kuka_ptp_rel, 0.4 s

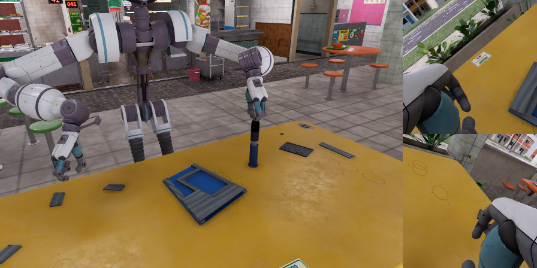R joints 12 74 -22 131 19 -78 98, 509 -441 888, 10 3 -99, 72 -69 5, 27, tips 24 26 133, 25 91 135, 9 55 93. L joints 61 61 -44 120 52 -72 39, 661 276 1036, 1 -1 -100, -98 18 -1, 2, tips 24 -42 134, 26 -75 136, 9 -54 92. Torso joints 521. Base. Camera 1529 -368 1458, -83 38 -42, 43 90 -3

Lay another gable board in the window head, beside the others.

R: PTP_REL {A1 -3.48, A2 -1.49, A3 2.70, A4 -0.56, A5 -0.50, A6 -8.40, A7 12.07}
R: GRIP(27.0)
L: PTP_REL {A1 0.38, A2 7.70, A3 3.63, A4 -1.86, A5 13.00, A6 3.96, A7 -14.41}
L: GRIP(2.9)
